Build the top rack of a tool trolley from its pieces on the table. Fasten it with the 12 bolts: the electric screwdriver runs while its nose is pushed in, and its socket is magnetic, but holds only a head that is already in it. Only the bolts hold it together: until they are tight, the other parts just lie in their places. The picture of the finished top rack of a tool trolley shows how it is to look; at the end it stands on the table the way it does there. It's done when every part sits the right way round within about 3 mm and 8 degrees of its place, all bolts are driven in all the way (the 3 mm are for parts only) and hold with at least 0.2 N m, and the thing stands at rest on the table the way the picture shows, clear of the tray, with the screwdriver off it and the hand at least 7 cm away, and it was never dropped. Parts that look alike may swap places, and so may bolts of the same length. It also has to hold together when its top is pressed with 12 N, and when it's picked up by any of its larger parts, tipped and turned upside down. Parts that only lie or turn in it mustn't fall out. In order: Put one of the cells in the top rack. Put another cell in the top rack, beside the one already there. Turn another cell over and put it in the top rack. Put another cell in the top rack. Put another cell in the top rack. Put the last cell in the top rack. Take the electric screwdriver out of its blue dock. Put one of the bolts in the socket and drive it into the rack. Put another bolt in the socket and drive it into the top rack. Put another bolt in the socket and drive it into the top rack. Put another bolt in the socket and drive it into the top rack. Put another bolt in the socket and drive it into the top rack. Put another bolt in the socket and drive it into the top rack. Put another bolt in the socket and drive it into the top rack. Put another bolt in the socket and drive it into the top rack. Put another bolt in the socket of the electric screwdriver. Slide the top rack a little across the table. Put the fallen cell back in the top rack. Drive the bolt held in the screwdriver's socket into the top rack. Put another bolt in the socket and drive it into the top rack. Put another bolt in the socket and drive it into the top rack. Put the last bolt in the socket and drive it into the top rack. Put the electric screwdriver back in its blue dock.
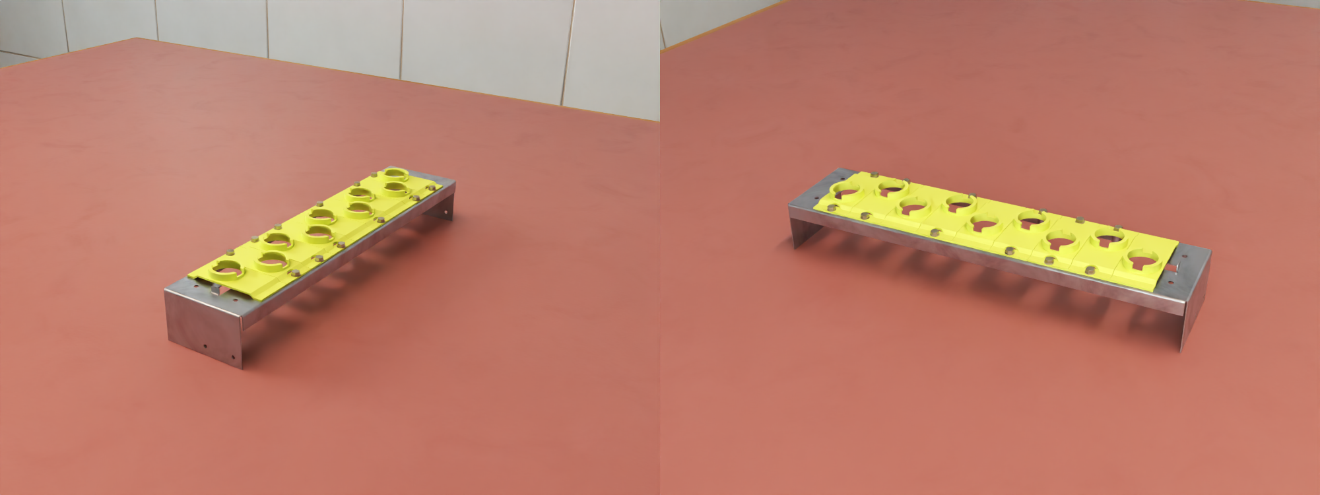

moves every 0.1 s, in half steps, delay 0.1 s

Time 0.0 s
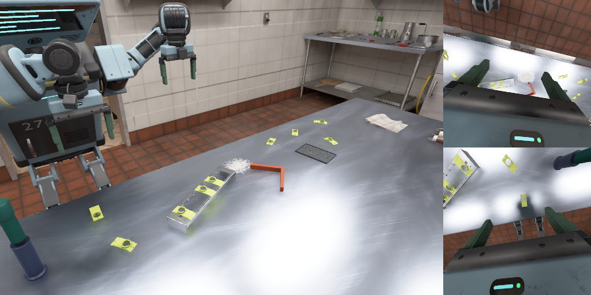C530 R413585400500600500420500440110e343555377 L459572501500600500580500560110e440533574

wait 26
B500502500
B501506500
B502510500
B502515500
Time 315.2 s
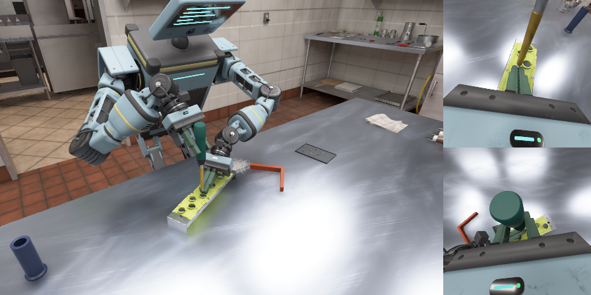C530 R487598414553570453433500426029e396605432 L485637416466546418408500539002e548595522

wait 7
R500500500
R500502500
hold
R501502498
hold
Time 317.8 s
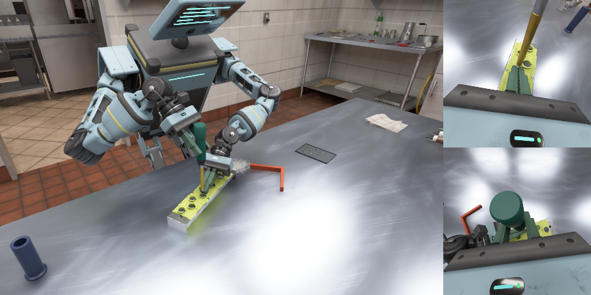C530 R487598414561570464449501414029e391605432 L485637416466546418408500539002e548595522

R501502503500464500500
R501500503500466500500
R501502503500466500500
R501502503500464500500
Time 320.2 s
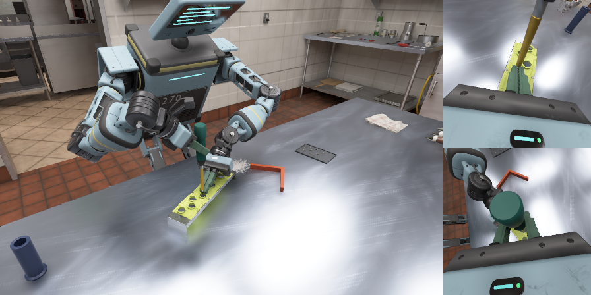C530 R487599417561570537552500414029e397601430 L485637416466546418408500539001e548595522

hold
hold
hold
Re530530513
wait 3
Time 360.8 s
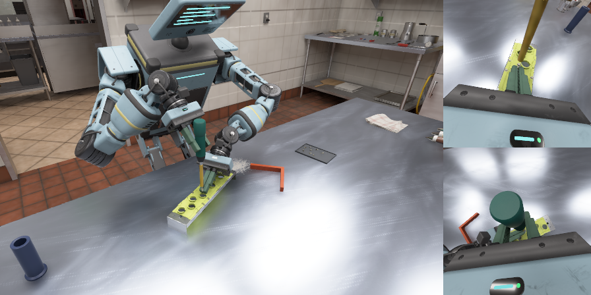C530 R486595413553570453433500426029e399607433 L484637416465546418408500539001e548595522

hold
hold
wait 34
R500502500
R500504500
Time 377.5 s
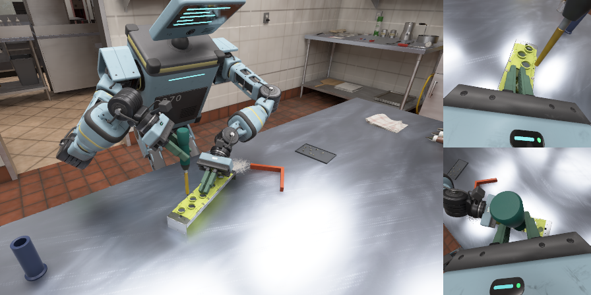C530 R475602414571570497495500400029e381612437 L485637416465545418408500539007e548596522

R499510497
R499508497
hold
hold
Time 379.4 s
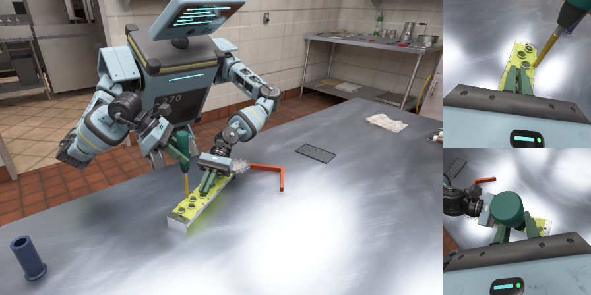C530 R475604414571570497495500400029e380613438 L485637416465545418408500539007e548596522

R501500503
R498500503
R497500501
R497500498
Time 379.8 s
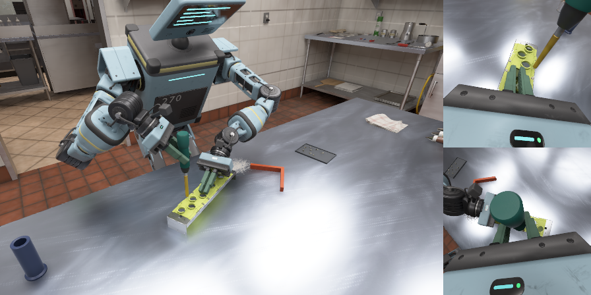C530 R475604414571570496495500400029e379613438 L485637416465545418408500539007e548596522

hold
R499500497
hold
R500500500
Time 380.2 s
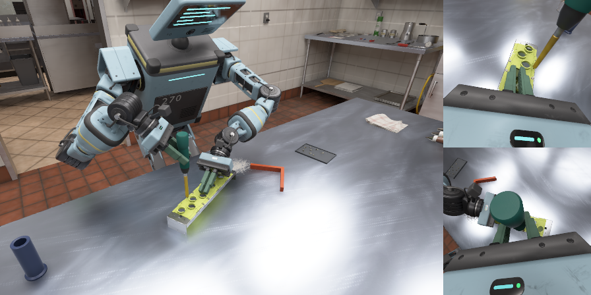C530 R475605414572570497495501400029e379614438 L485637416465545418408500539007e548596522

R500502500
hold
hold
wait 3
Re483480493
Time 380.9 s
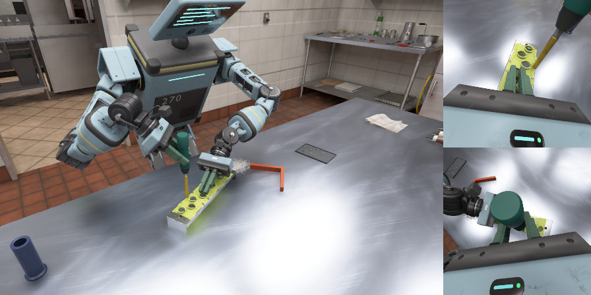C530 R475605414571570497495500400029e379614438 L484637416465545418408500539007e548596522

hold
hold
hold
hold
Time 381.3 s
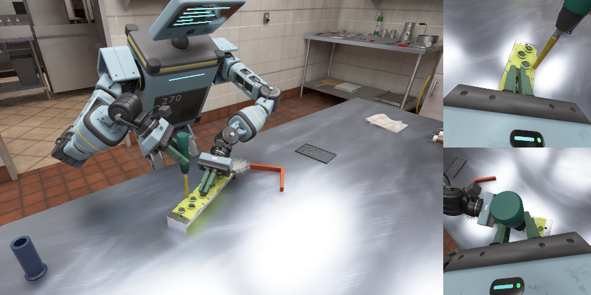C530 R475605414571570497495500400029e377611438 L484637416465545418408500539007e548596522

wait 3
R500502500
R500506500
R498510499
R498512499
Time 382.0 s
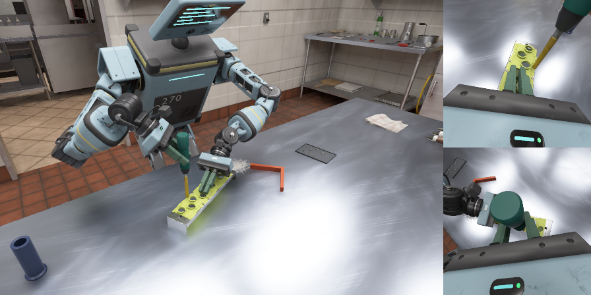C530 R475605414572570497495500400029e377611438 L484637416465545418408500539007e548596522

hold
R501510498
hold
R501510498
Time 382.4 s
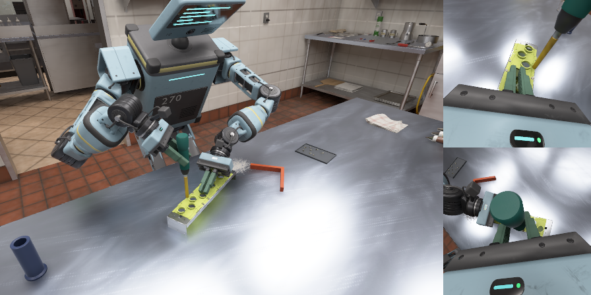C530 R475606414572570497495500400029e376612438 L484637416465545418408500539007e548596522

hold
R500510500
hold
R501512498
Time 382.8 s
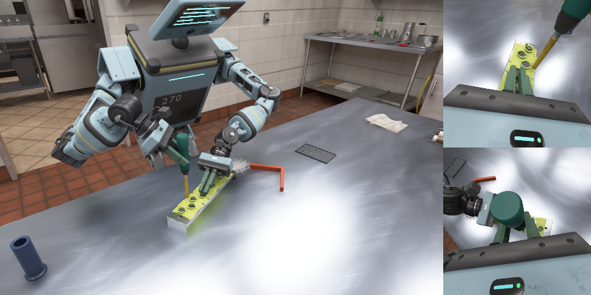C530 R475606414572570497495500400029e376612438 L484637416465545418408500539007e548596522

hold
R501510498
hold
hold
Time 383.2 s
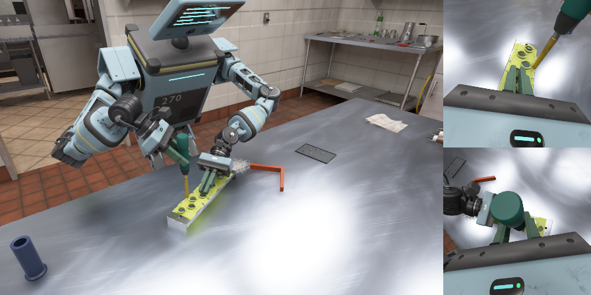C530 R475606414572570497495500400029e376612438 L484637416465545418408500539007e548596522

hold
R500512500
hold
hold
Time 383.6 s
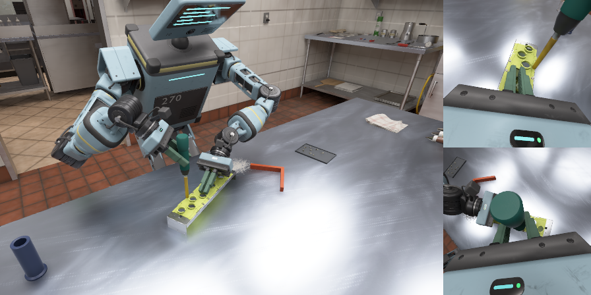C530 R475606414572569497495500400029e376612438 L484637416465545418408500539007e548596522

hold
hold
R501512498
hold
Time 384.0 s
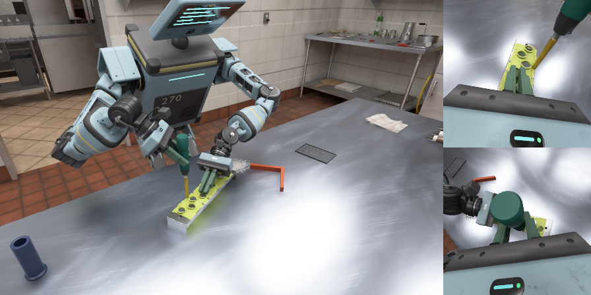C530 R475606414572569497495500400029e376612438 L484637416465545418408500539007e548596522

hold
hold
hold
hold
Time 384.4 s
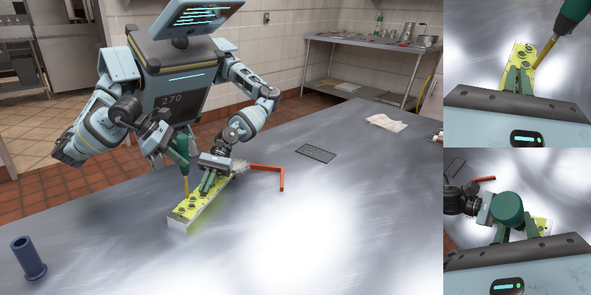C530 R475606414572570497495500400029e376612438 L484637416465545418408500539007e548596522

hold
R501512498
hold
hold
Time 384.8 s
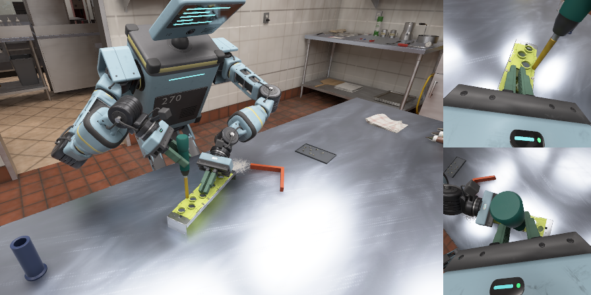C530 R475607414572570497495500400029e376612438 L484637416465545418408500539007e548596522

hold
hold
hold
R501512498
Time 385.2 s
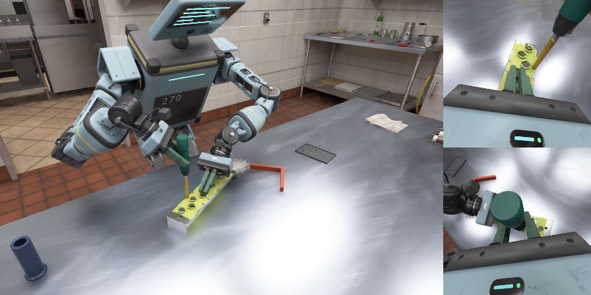C530 R475607414572570497496500400029e376612438 L484637416465545418408500539007e548596522

hold
hold
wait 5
Re483482496
hold
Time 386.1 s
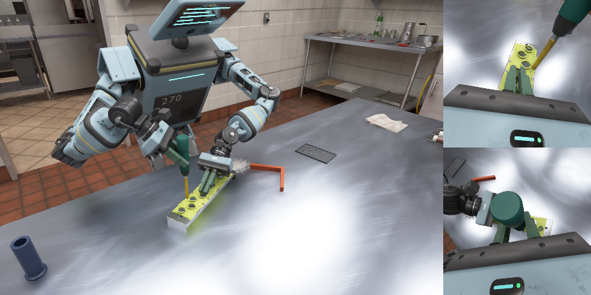C530 R475607414572570497495500400029e376612439 L484637416465545418408500539007e548596522

hold
hold
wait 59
R501508498
hold
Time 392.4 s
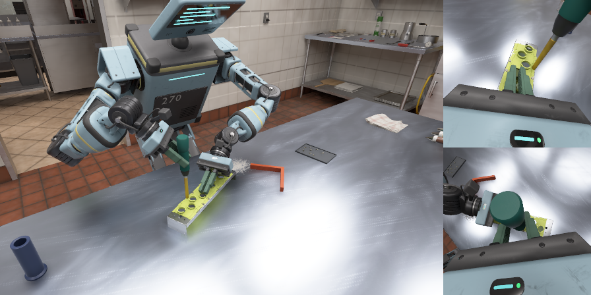C530 R475607414572570497495500400029e374610438 L484637416465545418408500539007e548596522

R500504500
R500498500
R501492498
R501486498
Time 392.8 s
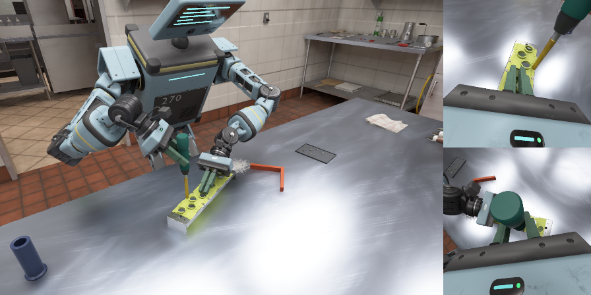C530 R475606414572570497495500400029e374609438 L484637416465545418408500539007e548596522

R500472500
R498462499
R500462500 L501504503
R500464500 L501498506
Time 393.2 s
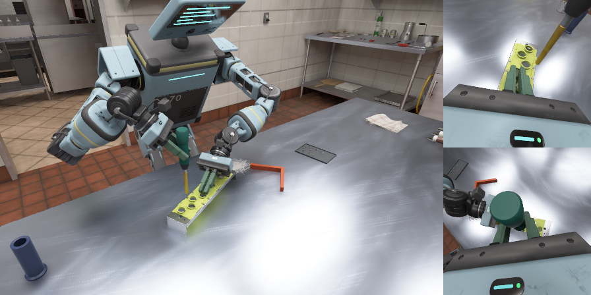C530 R475600414571570497495500400029e376607436 L484637416465545418408500539007e548596522

R500472500 L506486513
R500480500 L511470524
R500488500 L517462536502500501500
L525462545503498502500
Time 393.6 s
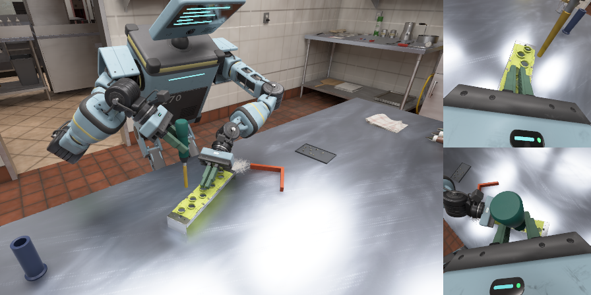C530 R475595414571570497495500400029e378604434 L486633420465546418408500539007e551594523

L539468550510496507500
L551478553517492514500e549466545
L569494555526486519500
L582506557532482524500
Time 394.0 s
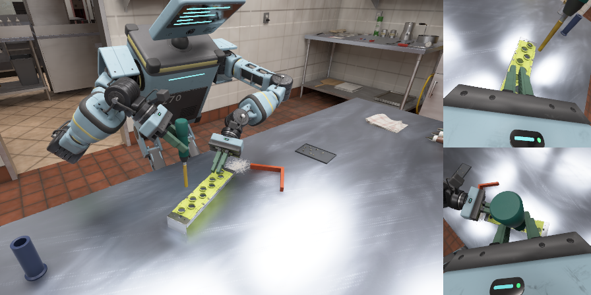C530 R475594414571570497495500400029e378604434 L496627431466551421406489534007e561587532

L588508556535478526500
L590510556537476527500
L590512556538474526500
L590512556537474524500
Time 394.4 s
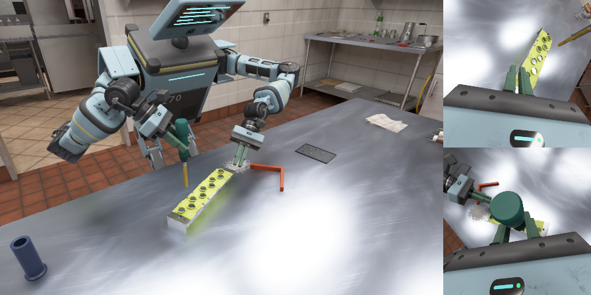C530 R475594414571570497495500400029e378604434 L515629443467564431407465511007e571577544

L590512556538472523500
L593512555536470522500
L590510556535470519500
L589512557538468518500
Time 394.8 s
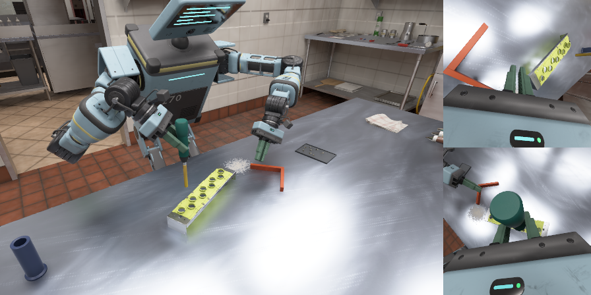C530 R475594414571570497495500400029e378604434 L535632456469576443416451479007e577572556

L589510557537468517500e510490536
L590512556535466516500
L592512557534464513500
L591512558535464512500e504488522
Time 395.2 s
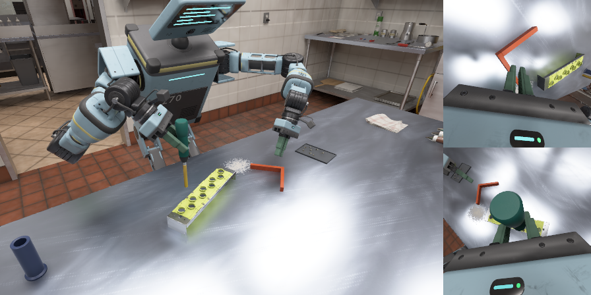C530 R475595414571570497495500400029e378604434 L555634468471586458432451446007e580571566

L594510561537462510500
L596512562538460508500
L595512563537460506500e501490506
L591510561534460503500
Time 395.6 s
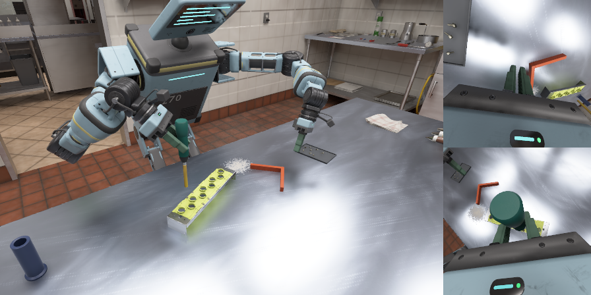C530 R475595414571570497495500400029e378604434 L576637482474593475456466417007e580570570

L589508557533462501500
L590510556533462501500e497494483
L581514552529464500500
L569520544526470498500
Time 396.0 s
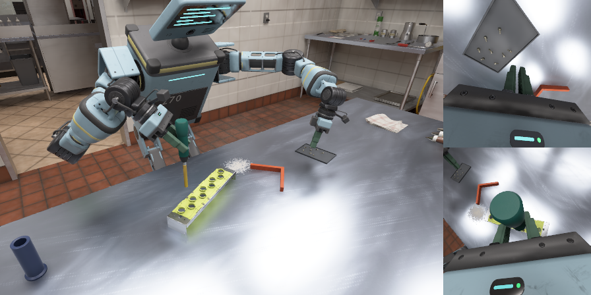C530 R475595414571570497495500400029e378604434 L596639494478597492484488402007e580568569

L548528532518480498500
L528534519511488498500
L513532509506494499500
L503524502
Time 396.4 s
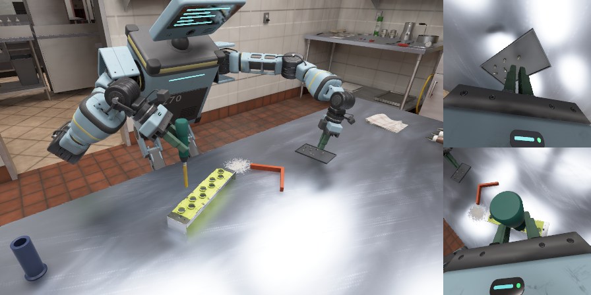C530 R475594414571570497495500400029e379604434 L605645501479598501498500400007e579571565

L500512500
L500504500
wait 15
L500502500
L499506502500508500500
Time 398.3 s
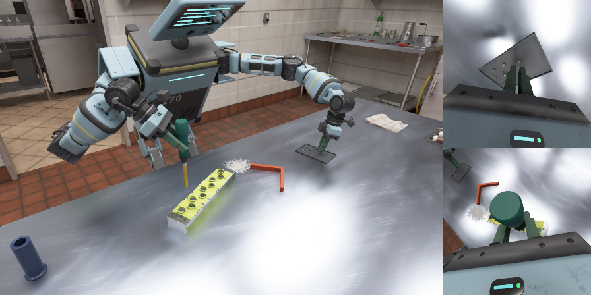C530 R475595414571570497495500400029e378604434 L606647501479598501498500400007e579573564

L497510501500514500500e497498493
L499512502500512500500
L500512500
L500510500500502500500
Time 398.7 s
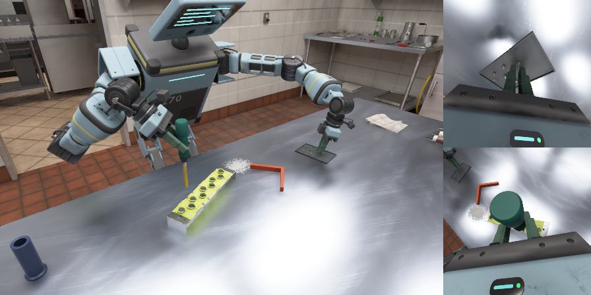C530 R475595414571570497495500400029e378604434 L605649501479598502491500400007e579573563

L502506501
hold
L500502500
hold
hold
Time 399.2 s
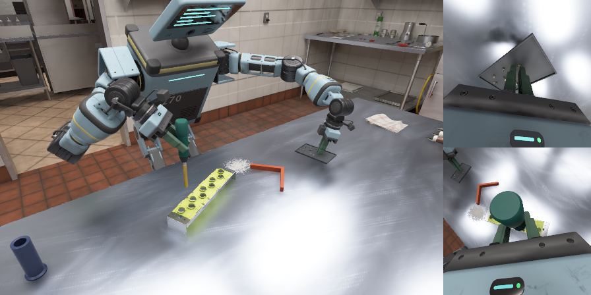C530 R475595414571570497495500400029e378604434 L606651501479598502490500400007e579574563

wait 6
L500502500500500500503
L500502500500500500503
L500502500500500500497
hold
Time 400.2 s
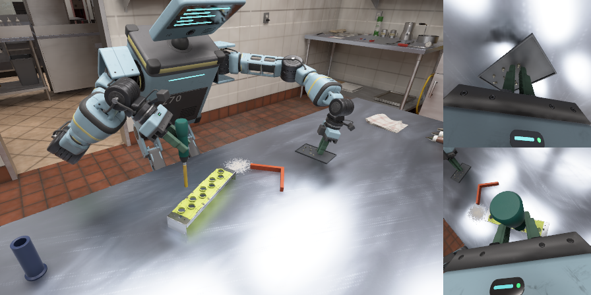C530 R475595414571570497495500400029e378604434 L606651501479598502490500400010e579574563

L499502502500500500495
hold
hold
hold
hold
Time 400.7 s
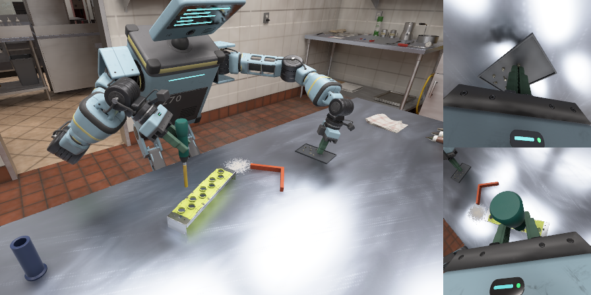C530 R475595414571570497495500400029e378604434 L606651501479598502490500400002e579574563

hold
hold
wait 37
R502498501499504502500 L500496500
R507498500501510503500 L500488500
